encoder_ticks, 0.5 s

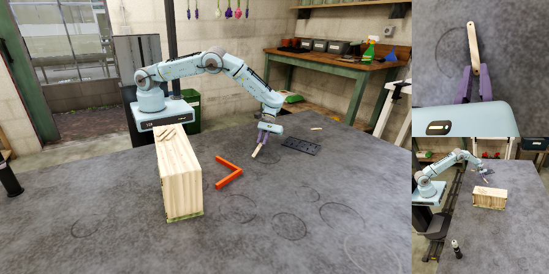R joints -39 69 14 64 -86 89 -73, 592 362 35, 39 -58 -72, -83 -56 0, 14. Torso joints 491. Base. Camera 1272 -188 521, -81 34 -48, 40 91 -2
1601,2829,2209,2775,1074,3056,1216,14,491,0,0,2048

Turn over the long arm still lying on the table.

1820,2744,2428,2836,1255,2924,1111,12,490,0,0,2048
